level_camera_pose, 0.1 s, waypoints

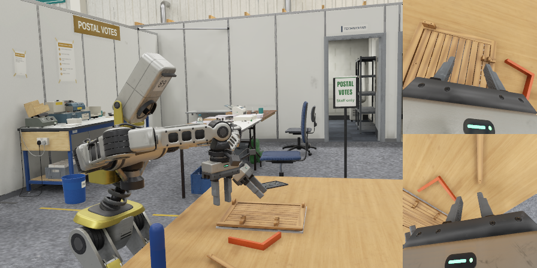R 49 344 1235, 1 100 2, -77 2 -63, 35. L 213 415 1572, 67 71 -20, -29 0 -96, 68. Base. Camera 529, 0 12 99, 100 4 0
R512586559501600502423502437035 L553604643567571480471500404068 B500500500

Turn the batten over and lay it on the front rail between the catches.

R513591554501600502421502439035 L553604645568571480472499404068
